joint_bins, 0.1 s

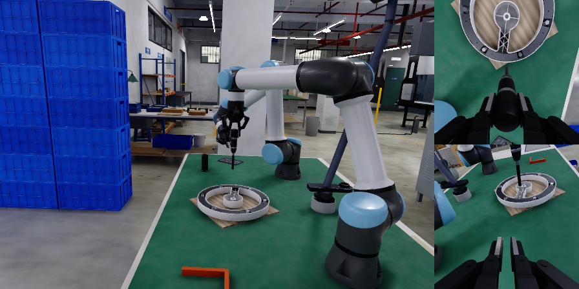R joints -44 8 115 62 63 27, 408 -421 178, -25 86 -44, 96 17 -20, 11. L joints 47 21 72 93 90 -43, 396 -144 300, 0 -1 -100, 100 0 0, 29. Camera 462 1150 542, 1 -97 -23, -100 -2 3

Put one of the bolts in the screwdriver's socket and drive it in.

120 121 131 143 135 140 15 125 123 132 127 128 125 0
